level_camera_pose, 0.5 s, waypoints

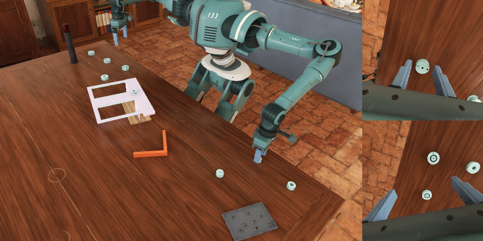R -328 631 1484, 0 100 0, -25 0 -97, 110. L 322 764 719, -1 100 0, -65 0 -76, 43. Base. Camera 1554, 1 64 77, 100 -2 0
R418658621500600500475500403110 L581691430499600500435500424043 B500500500

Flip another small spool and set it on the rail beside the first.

L580693430499600500435500424043
